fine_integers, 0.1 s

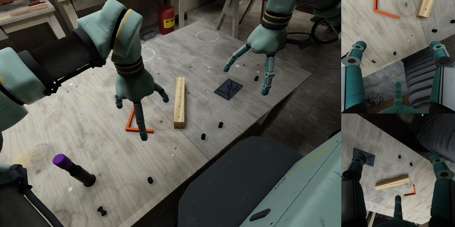R 340 -293 314, 0 0 -100, 0 100 0, 142, tips 0 -82 147, 71 41 147, -71 41 147. L 449 56 288, 0 0 -100, 0 -100 0, 142, tips 0 82 147, 71 -41 147, -71 -41 147. Base. Camera 151 163 661, 51 -35 -78, -61 -79 -5
33994,-29311,31425,20,-31400,34,14210,0,-8180,14669,7073,4071,14675,-7073,4071,14675,44941,5615,28786,31396,31,-45,14210,0,8201,14657,7109,-4105,14652,-7109,-4104,14653,0,0,0

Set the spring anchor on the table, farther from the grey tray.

33986,-29493,31367,14,-31399,26,14210,0,-8180,14669,7073,4070,14675,-7073,4070,14675,44936,5433,28794,31401,30,-45,14210,0,8202,14656,7109,-4105,14652,-7110,-4104,14653,-1,-2977,5
